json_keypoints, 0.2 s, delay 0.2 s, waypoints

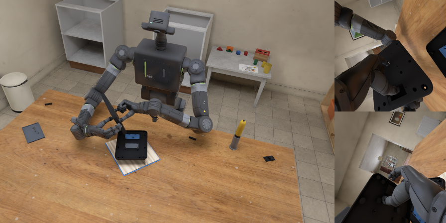R 458 -94 227, -67 65 36, 71 70 3, 58, tips 15 10 124, 24 83 126, 7 84 125, -10 40 66, -21 39 60. L 401 -118 215, 62 -69 -37, 74 67 2, 46, tips 15 -5 125, 15 -87 125, 7 -45 62, -10 -43 56, -22 -42 51. Base. Camera 1322 364 1126, -75 -17 -65, -28 96 7
{"right": {"points": [538.1, -172.3, 183.6, 430.5, -121.8, 226.1, 486.0, -66.6, 228.7], "thumb": [14.6, 10.2, 124.4], "index": [23.7, 83.3, 125.7], "middle": [6.7, 83.7, 125.4], "ring": [-9.8, 40.1, 65.8], "little": [-21.2, 39.1, 59.7]}, "left": {"points": [326.1, -35.5, 259.5, 425.6, -95.8, 215.2, 376.3, -140.0, 214.1], "thumb": [15.1, -4.7, 124.6], "index": [15.1, -87.2, 125.3], "middle": [6.7, -44.8, 62.4], "ring": [-10.3, -43.1, 55.9], "little": [-22.0, -41.6, 50.7]}, "base": [0.0, 0.0, 0.000]}

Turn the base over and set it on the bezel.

{"right": {"points": [552.2, -183.7, 178.7, 444.5, -133.4, 221.0, 499.5, -78.3, 223.8], "thumb": [14.6, 10.0, 124.4], "index": [23.7, 83.8, 125.6], "ring": [-9.8, 40.0, 65.7], "little": [-21.1, 39.1, 59.8]}, "left": {"points": [320.6, -30.8, 261.5, 414.4, -96.3, 217.1, 376.5, -130.2, 216.2], "thumb": [15.0, -13.8, 124.7], "index": [15.2, -78.9, 125.4], "middle": [6.7, -44.8, 62.3], "ring": [-10.8, -43.5, 55.5], "little": [-21.4, -41.4, 50.8]}, "base": [0.0, -0.9, 0.000]}
